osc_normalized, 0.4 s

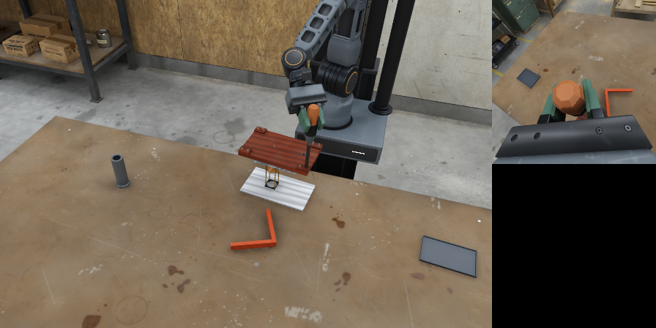R 463 -5 336, 73 48 -48, 55 -84 0, 29. Base. Camera 1387 123 979, -72 -24 -65, -32 95 0

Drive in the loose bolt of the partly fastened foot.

[0.005, 0.001, -0.011, 0.000, 0.000, 0.000, 1.00, 0.000, 0.000, 0.000]
